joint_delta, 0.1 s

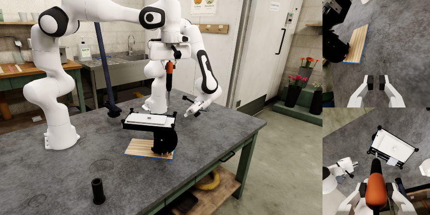R joints 25 7 24 92 -4 80 -108, 471 78 459, 2 0 -100, -39 -92 -1, 34. L joints -8 14 -2 146 53 69 -18, 405 296 107, -26 -80 -54, -66 56 -50, 10. Camera 1132 -550 649, -69 60 -41, 65 76 2

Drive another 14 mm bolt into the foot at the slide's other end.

R473444485551524499436466 L523494515494441469445500
